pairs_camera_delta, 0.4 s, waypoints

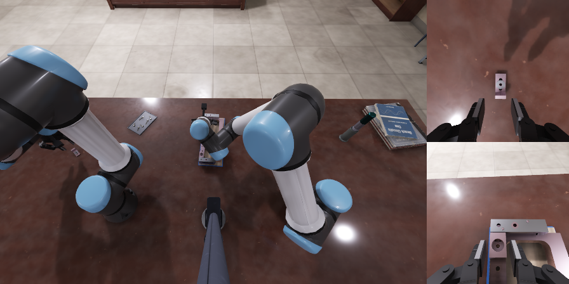R -44 -120 986, 5 -26 96, 100 6 -3, 33. L -717 10 873, 0 49 87, -67 65 -37, 37. Camera 847, 0 -50 -87

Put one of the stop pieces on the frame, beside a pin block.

R: position x=+0 y=+0 z=+0 rotation rx=-0.1 ry=-0.1 rz=+0.0 | L: position x=-9 y=+28 z=+52 rotation rx=+0.0 ry=+0.2 rz=+0.4
